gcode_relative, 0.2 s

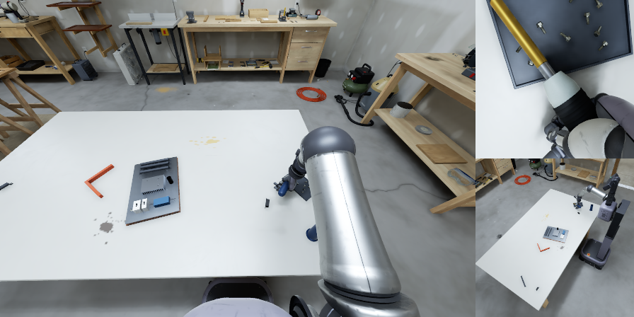R 524 -178 795, 27 73 -63, -45 -48 -76, 0, tips 14 55 98, 17 60 105, 4 33 102, -10 44 101. Base. Head 0 50. Camera 129 -2 1435, 65 0 -76, 0 -100 0

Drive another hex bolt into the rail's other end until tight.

G91 G1 X0.8 Y2.2 Z0.5 A2.9 B-2.6 C-1.3 S0.0
